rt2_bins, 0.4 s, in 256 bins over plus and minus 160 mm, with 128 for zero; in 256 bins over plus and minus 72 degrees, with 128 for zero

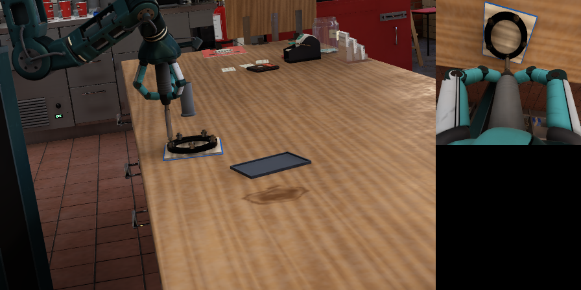R 319 157 899, -3 7 -100, 10 -99 -7, 25, tips 0 -23 136, 17 10 136, -17 10 136. Base. Camera 995 -1219 1194, -36 89 -27, 93 35 -11

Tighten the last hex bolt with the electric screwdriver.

0 127 128 126 128 128 128 238 128 128 128 128 128 128 128 128 128 128 128 128
